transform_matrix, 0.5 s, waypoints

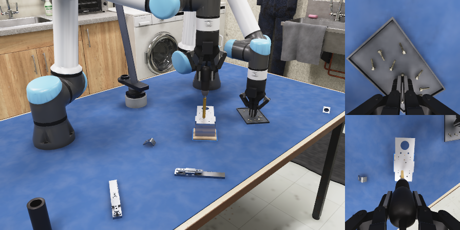R 430 2 251, 0 0 -100, 71 71 0, 35. L 454 279 28, 0 0 -100, 96 28 0, 2. Camera 1119 -760 592, -68 59 -44, 66 75 -1
right matrix: -0.708 0.706 -0.002 0.430 0.706 0.708 -0.001 0.002 0.001 -0.002 -1.000 0.251; gripper: 0.035
left matrix: -0.284 0.959 0.000 0.454 0.959 0.284 0.002 0.279 0.002 0.000 -1.000 0.028; gripper: 0.002

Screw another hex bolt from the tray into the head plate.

right matrix: -0.708 0.707 0.001 0.429 0.707 0.708 0.001 0.001 0.000 0.002 -1.000 0.246; gripper: 0.025
left matrix: -0.284 0.959 -0.001 0.454 0.959 0.284 0.002 0.279 0.003 0.000 -1.000 0.028; gripper: 0.000
